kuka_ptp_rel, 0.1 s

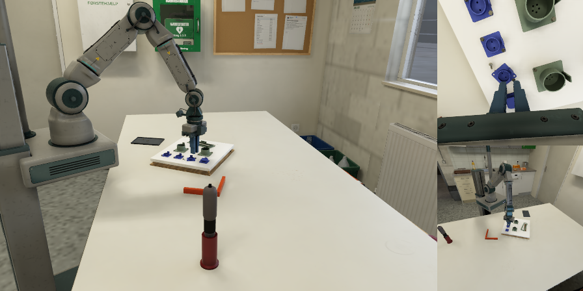R joints 0 43 -20 114 28 29 -147, 499 -130 74, -2 0 -100, 96 28 -2, 11. Torso joints 546. Base. Camera -253 -1186 569, 60 72 -34, 77 -64 2

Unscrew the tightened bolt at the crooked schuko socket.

PTP_REL {A1 3.07, A2 -0.54, A3 3.94, A4 -0.21, A5 -5.66, A6 -0.87, A7 -3.02}
SET_torso({t1 -0.9})
